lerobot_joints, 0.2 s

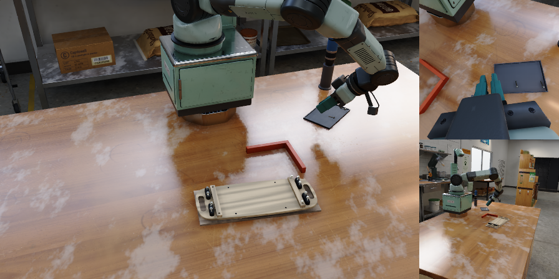R joints -24 74 46 88 148 -74 42, 208 311 841, -50 -38 -77, -61 79 1, 12. Camera 1178 -361 1541, -77 24 -59, 30 95 0
{"j1.pos": -24.1, "j2.pos": 74.0, "j3.pos": 45.9, "j4.pos": 88.1, "j5.pos": 147.9, "j6.pos": -74.4, "j7.pos": 41.6, "grip.pos": 13}

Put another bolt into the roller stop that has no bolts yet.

{"j1.pos": -29.5, "j2.pos": 84.3, "j3.pos": 51.2, "j4.pos": 72.9, "j5.pos": 147.0, "j6.pos": -85.5, "j7.pos": 44.0, "grip.pos": 13}
